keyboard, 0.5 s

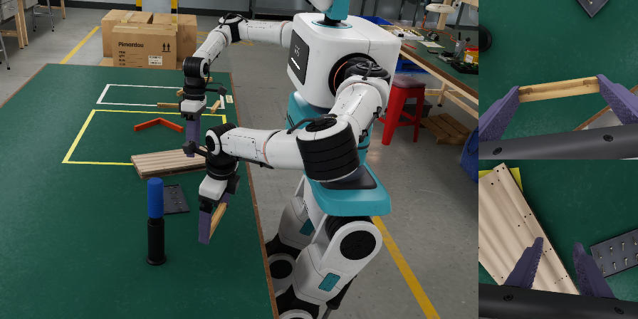R -98 640 1280, 1 99 -13, -18 -13 -98, 48. L -13 654 931, -4 97 24, 33 -21 92, 119. Base. Camera 724, 3 46 89, 100 -7 0

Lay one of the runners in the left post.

R> a4 r4 s14 k4 e20 l4 z3 L> a31 r8 w54 i7 e17 j7 x10
